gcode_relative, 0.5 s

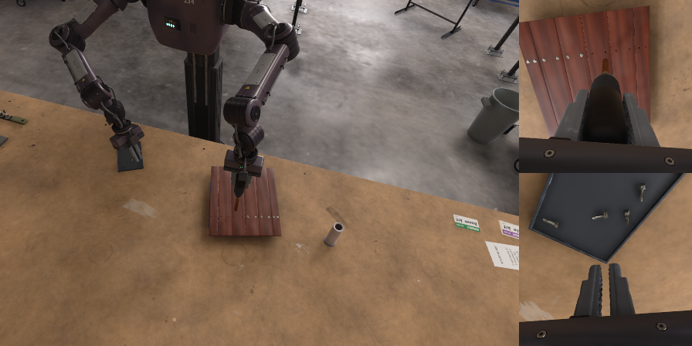R 482 -75 51, 11 29 -95, -92 39 1, 7. L 614 361 228, 0 -3 -100, 7 -100 3, 33. Base. Camera 1228 452 1038, -64 -4 -77, -21 97 12

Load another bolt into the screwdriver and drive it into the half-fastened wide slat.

T1 G91 G1 X-5.0 Y-25.0 Z-4.5 A-11.4 B8.8 C-50.5 S8.5
T2 G91 G1 X7.2 Y20.5 Z-9.9 A1.3 B-0.3 C10.3 S0.5
